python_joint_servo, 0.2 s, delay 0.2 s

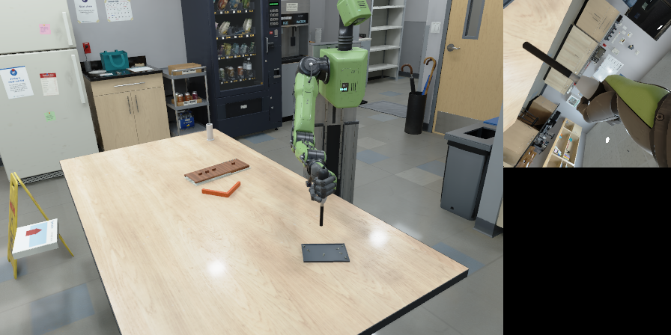R joints 33 11 71 -17 -81, 772 -317 246, 72 -69 -4, 69 72 -3, 0, tips 35 64 102, 20 38 68, 5 37 67, -9 34 61. Torso joints 709. Base. Camera 1765 -569 778, -92 7 -40, 9 99 -4
arm.servo_j([0.585, 0.192, 1.231, -0.305, -1.412])
arm.gripper.move(0.000)
arm.move_thumb(0.035, 0.064, 0.102)
arm.move_index(0.020, 0.038, 0.068)
arm.move_middle(0.005, 0.037, 0.067)
arm.move_ring(-0.009, 0.034, 0.061)
torso.move(0.709)
base.move(0.000, 0.000, 0.000)

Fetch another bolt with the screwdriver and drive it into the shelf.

arm.servo_j([0.576, 0.188, 1.209, -0.277, -1.410])
arm.move_thumb(0.035, 0.065, 0.101)
arm.move_index(0.020, 0.044, 0.058)
arm.move_middle(0.005, 0.046, 0.058)
arm.move_ring(-0.010, 0.044, 0.054)
torso.move(0.661)
